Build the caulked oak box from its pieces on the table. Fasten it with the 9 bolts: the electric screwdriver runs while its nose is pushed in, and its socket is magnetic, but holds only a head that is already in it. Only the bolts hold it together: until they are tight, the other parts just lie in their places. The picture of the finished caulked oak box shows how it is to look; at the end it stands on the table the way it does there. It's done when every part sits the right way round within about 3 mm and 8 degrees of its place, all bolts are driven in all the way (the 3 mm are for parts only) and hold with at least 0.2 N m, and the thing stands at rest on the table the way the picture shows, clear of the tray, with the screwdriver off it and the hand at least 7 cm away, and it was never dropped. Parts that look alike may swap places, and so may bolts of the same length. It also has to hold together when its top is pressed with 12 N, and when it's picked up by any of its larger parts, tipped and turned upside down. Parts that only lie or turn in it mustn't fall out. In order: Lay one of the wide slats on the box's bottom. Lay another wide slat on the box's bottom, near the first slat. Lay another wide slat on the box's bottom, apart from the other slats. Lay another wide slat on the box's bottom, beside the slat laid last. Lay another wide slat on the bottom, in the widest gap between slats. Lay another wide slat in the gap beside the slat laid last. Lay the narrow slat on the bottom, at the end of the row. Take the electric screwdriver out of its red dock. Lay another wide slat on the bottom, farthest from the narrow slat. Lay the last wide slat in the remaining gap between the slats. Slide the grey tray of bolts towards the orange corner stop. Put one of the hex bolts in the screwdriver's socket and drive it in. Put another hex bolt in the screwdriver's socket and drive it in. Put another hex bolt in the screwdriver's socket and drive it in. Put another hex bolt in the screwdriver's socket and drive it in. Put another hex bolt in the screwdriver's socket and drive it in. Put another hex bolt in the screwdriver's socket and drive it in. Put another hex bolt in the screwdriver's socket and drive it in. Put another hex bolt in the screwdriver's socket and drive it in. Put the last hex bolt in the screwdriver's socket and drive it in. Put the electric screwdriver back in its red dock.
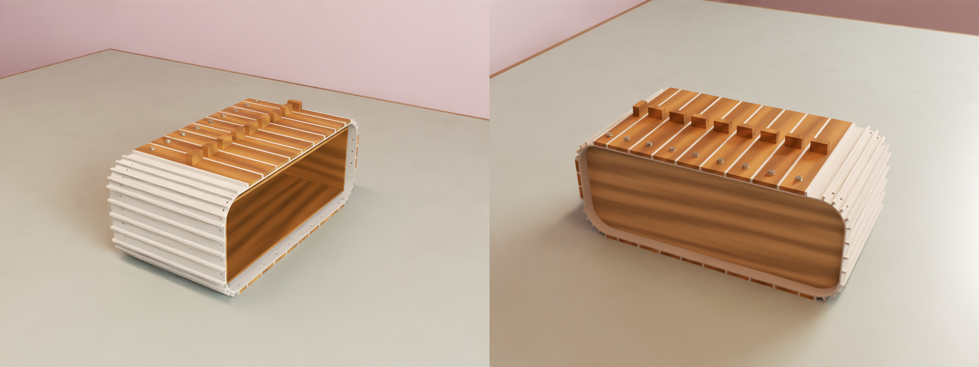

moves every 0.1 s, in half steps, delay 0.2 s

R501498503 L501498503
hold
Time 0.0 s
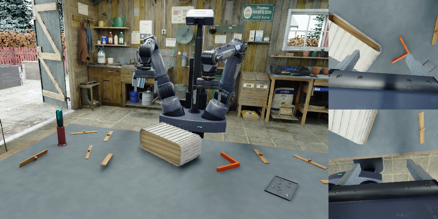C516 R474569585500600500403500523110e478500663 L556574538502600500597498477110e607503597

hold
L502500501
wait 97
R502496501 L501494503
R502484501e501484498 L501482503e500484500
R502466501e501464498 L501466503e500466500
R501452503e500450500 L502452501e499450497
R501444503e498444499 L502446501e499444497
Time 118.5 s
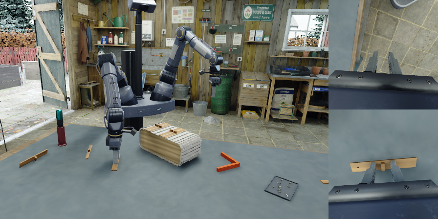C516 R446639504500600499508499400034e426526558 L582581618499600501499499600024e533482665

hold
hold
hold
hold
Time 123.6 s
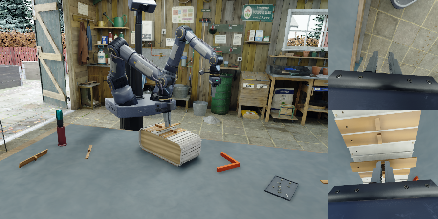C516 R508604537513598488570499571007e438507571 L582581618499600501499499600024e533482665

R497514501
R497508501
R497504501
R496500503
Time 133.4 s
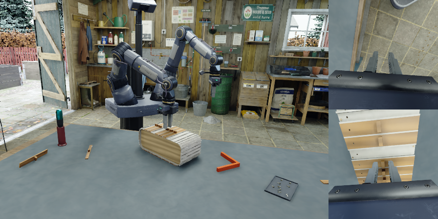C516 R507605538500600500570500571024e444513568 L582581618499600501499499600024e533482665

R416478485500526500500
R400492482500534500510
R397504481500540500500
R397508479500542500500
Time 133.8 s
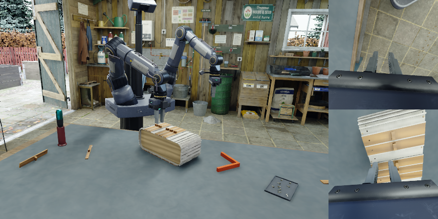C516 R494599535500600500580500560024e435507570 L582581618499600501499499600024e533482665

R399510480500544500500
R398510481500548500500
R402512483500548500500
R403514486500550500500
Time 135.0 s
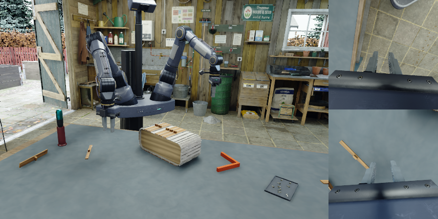C516 R432608522500600500589500455034e408500578 L582581618499600501499499600024e533482665

R406518485500554500500
R403518486499554502500
R406518485499552502500
R404518484500554500500
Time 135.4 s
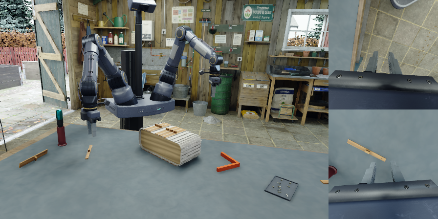C516 R411612517501600500564499423034e402502577 L582581618499600501499499600024e533482665

R405516482500552500500
R407518481499550502500
R407516481497550501500
R406516485498548499500
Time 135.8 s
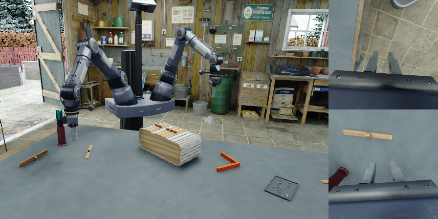C516 R391616513500600500530500405034e397508574 L582581618499600501499499600024e533482665

R403518486500546500500
R404522484499544502500
R405524482499540502500
R405524482499538502500
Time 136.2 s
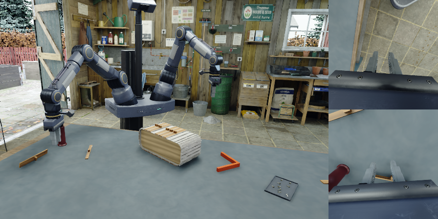C516 R370620508500600500495500400034e391516571 L582581618499600501499499600024e533482665

R417524484499530502500
R435524487500522500500
R459522494498514499500
R481516498
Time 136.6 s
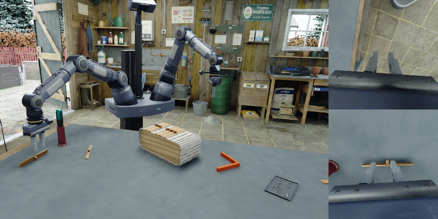C516 R351626504499600500469500405034e384529567 L582581618499600501499499600024e533482665

R493506501
hold
hold
R501498503
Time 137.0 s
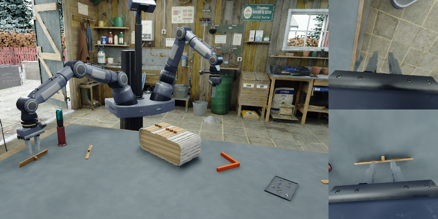C516 R347629503500600499465499406034e381536566 L582581618499600501499499600024e533482665

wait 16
R502498501
R512504497
R526512492
R523520493
R512526499
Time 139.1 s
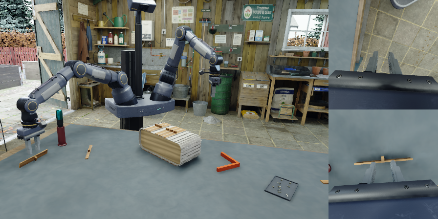C516 R347630503500600499466499406034e381536565 L582581618499600501499499600024e533482665

R501524503
R496516505
R491508505
R488502508
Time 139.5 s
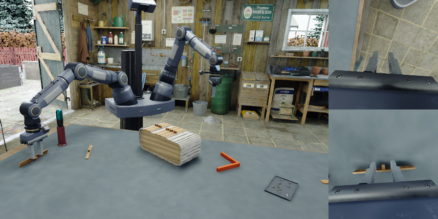C516 R350635502500600499466499406034e382539564 L582581618499600501499499600024e533482665

R485498508
R485496508
R485496508
R486496507
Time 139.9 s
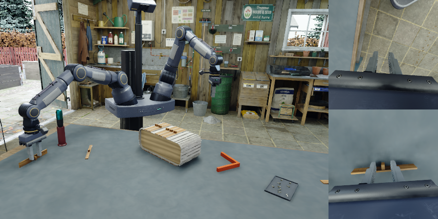C516 R348637503500600499466499406034e381541564 L582581618499600501499499600024e533482665

R489488506
R490478507
R489474508
R489478508
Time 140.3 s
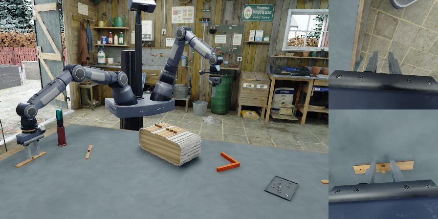C516 R345635504500600499466499406034e380540565 L582581618499600501499499600024e533482665

R493484506
R496488503
R499492502
hold
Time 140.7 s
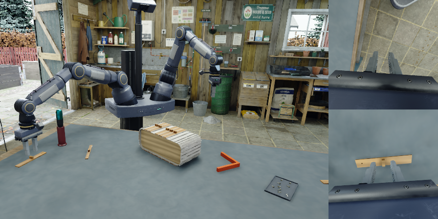C516 R343632505500600499466499406034e379539566 L582581618499600501499499600024e533482665

hold
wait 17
R498506504
R496516505
R496524505
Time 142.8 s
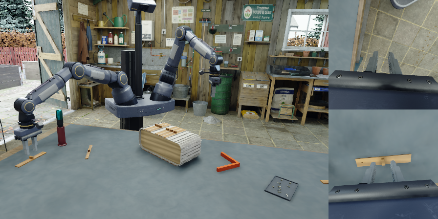C516 R343631505500600499466499406034e379538566 L582581618499600501499499600024e533482665

R498524504500498500500
R499522502
R499516502
R499512502
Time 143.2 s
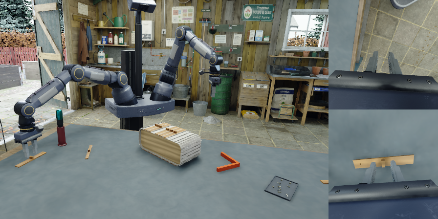C516 R342636505500600499466499406034e378542566 L582581618499600501499499600024e533482665

R501508503
hold
hold
R499498502499500502466
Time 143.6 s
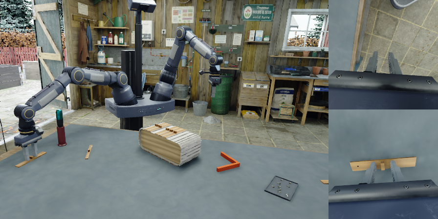C516 R342639505500600499466499406034e378545565 L582581618499600501499499600024e533482665

hold
R501496503
hold
hold
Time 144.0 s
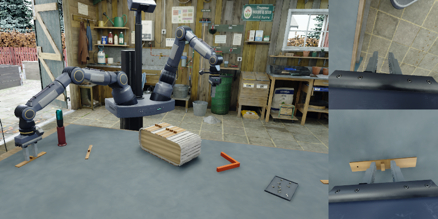C516 R341639505499600499466499406033e378545565 L582581618499600501499499600024e533482665

hold
hold
hold
hold
hold
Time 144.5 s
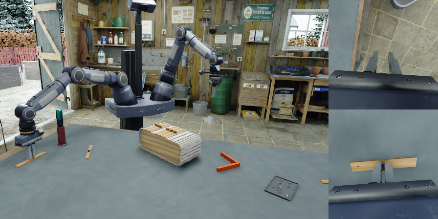C516 R342639505499600499466499406007e378544565 L582581618499600501499499600024e533482665

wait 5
R501496503
R503486504
R509470504500504500500
R531454510502516501500
R554444516502528501500e539424503
R572440520502538501500
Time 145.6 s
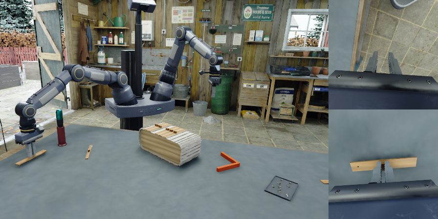C516 R343635506499600499464499407007e379541566 L582581618499600501499499600024e533482665

R584444524502546501500
R592450525502552501500
R589458526504554502500
R590462524504558502500
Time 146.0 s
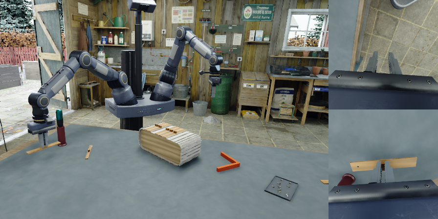C516 R359624510498600500438499422007e388523567 L582581618499600501499499600024e533482665

R587466521504558502500
R589470522502560501500
R593472523502560501500
R592474525504562500500
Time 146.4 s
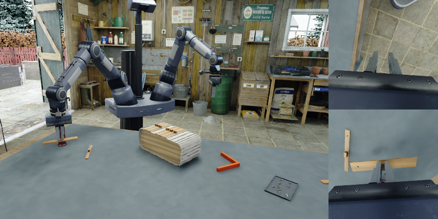C516 R377616514497600503411499454007e400511570 L582581618500600501499499600024e533482665

R588474523504562500500
R587476523503562499500
R588476523503564499500
R584478524504564500500
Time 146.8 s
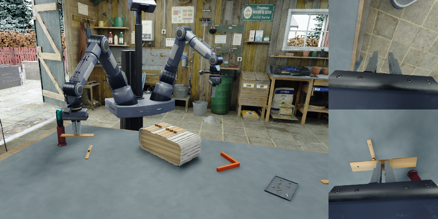C516 R397611519499600506400499499007e412503574 L582581618499600501499499600024e533482665

R583480521503564499500
R586482520504564497500e550484517
R586482518504564497500
R589484517504564497500
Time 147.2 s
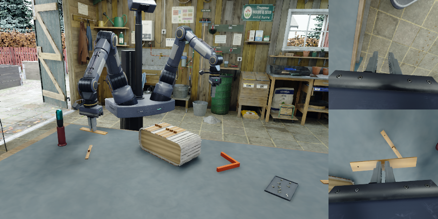C516 R415607524503600508411499545007e421498578 L582581618499600501499499600024e533482665

R593484519502564496500
R591482518501564498500
R591482518501564498500
R586484520502562496500
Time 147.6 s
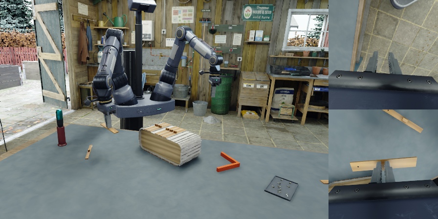C516 R435604528509599507442500581007e431494582 L582581618499600501499499600024e533482665

R589486522502562496500
R592484521500562496500
R590484520500562496500
R592486521500562496500
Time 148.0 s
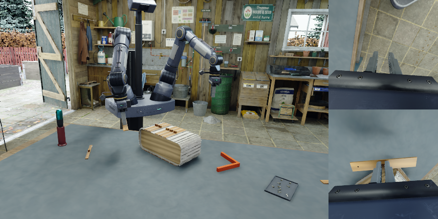C516 R454600532513599503484499599007e442492589 L582581618499600501499499600024e533482665

R592490521499558497500
R592492521499556497500
R595494520499554497500
R597498519499552497500
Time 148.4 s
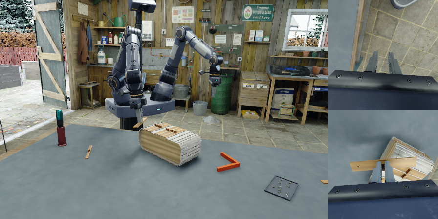C516 R477598537515599495533499594007e457491600 L582581618499600501499499600024e533482665

R597504519499548497500
R587512516499540497500
R567518513499530497500
R540520510499518497500
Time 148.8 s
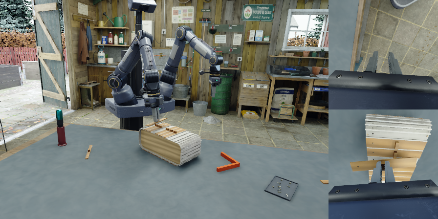C516 R495598540514598490561499579007e469495607 L582581618499600501499499600024e533482665

R516518508498508499500
R503510504
hold
hold
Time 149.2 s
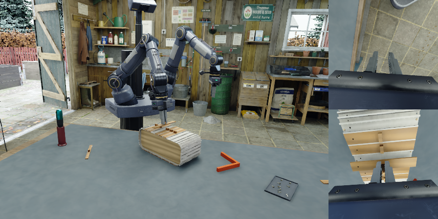C516 R503603542514598488570499571007e477500610 L582581618499600501499499600024e533482665

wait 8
R496504503
R496514503
R498520504499500502500
R499518502
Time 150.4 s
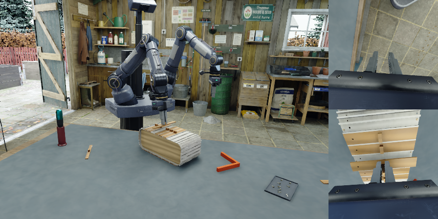C516 R503603542514598488570499572007e477500610 L582581618499600501499499600024e533482665

R499514502
R497508501
R497504501
R496502503
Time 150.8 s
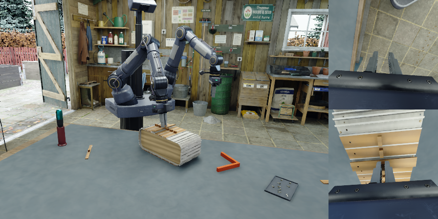C516 R503607542513598487570500572007e479502609 L582581618499600501499499600024e533482665

R496500505
R496498505
R496498505504500502500
R496500503506500505500
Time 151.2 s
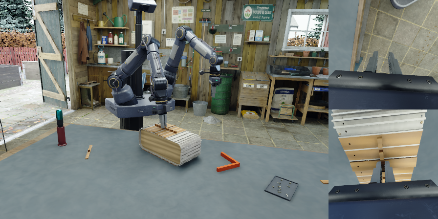C516 R503608543513598487570500572007e479502609 L582581618499600501499499600024e533482665

R497502501509500509500
R497502501512498512500
R497502501513498515500
R497502501512500512500
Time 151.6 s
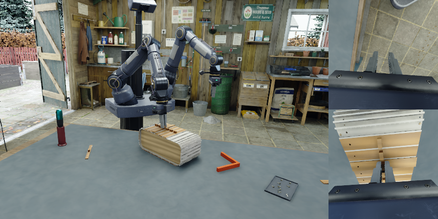C516 R503608543509599491570500572007e480503608 L582581618499600501499499600024e533482665

R497504501507500508500
R498504499
R500504500
hold
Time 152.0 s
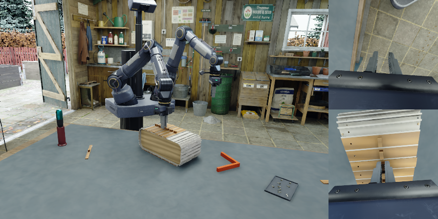C516 R503609543501600500570500572007e483508606 L582581618499600501499499600024e533482665

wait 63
R499502502500500500517
hold
hold
hold
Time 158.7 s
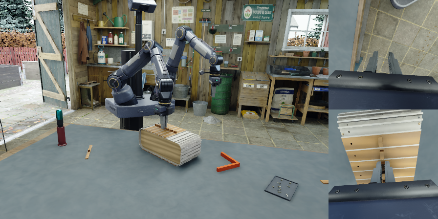C516 R503609543500600500570500572007e484509606 L582581618499600501499499600024e533482665

hold
R499498502
R499496502
R499490502
R497480501
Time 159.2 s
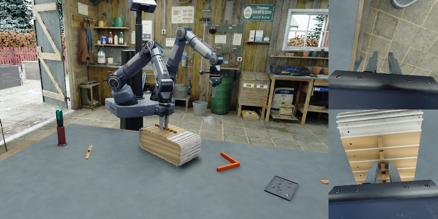C516 R503609543500600500570500572024e484509606 L582581618499600501499499600024e533482665

R497468501
R493458501
R477446498500494500500
R453444496501490498500e470466508
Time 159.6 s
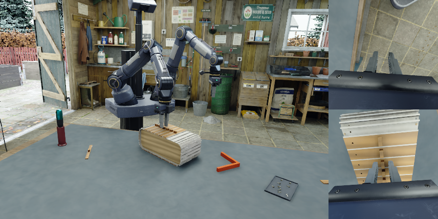C516 R503606543500600500570500572024e483507607 L582581618499600501499499600024e533482665

R422466492501484498500
R401490489500480500520
R393510488500476500500
R395520489500474500500
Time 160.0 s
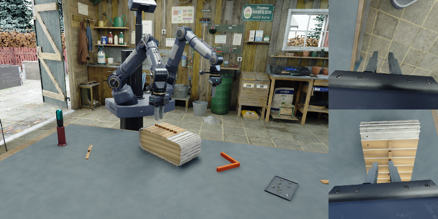C516 R493596542501600500564499577024e476500608 L582581618499600501499499600024e533482665

R396526487500472500500
R399530488500470500500
R399534488500468500500
R399538488500468500500
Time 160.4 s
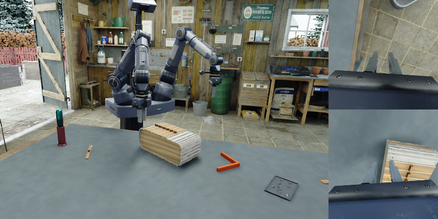C516 R471600539501600500549499587035e465495601 L582581618499600501499499600024e533482665

R401538489499468502500
R401540489499468502500
R403540490500470500500
R404542488500470500500
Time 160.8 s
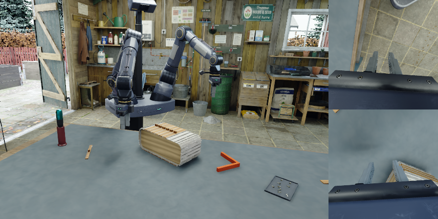C516 R449608536501600500526500596044e453494591 L582581618499600501499499600024e533482665

R404544488500472500500
R402544488500474500500
R399544488500474500500
R408542490498478499500
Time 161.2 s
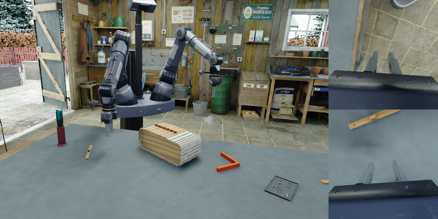C516 R429617533501600501504499600044e441498580 L582581618499600501499499600024e533482665

R421542494500482500500
R440536496500486500500
R467528500
R484520501
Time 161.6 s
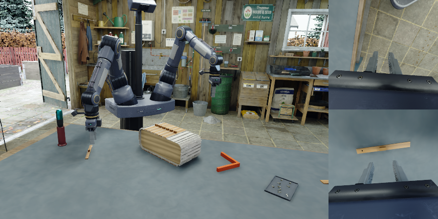C516 R409627530501600501488499599044e427505571 L582581618499600501499499600024e533482665

hold
hold
R499498502
hold
